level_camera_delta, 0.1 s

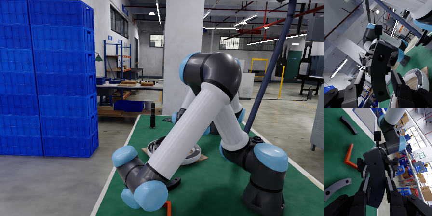R 87 320 857, -50 33 -80, -58 -81 3, 28. L 58 339 807, 49 -33 81, 58 82 -1, 49. Camera 542, 1 23 97, 100 -3 0

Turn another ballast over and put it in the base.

R499500513504501497490 L493507489494498500500
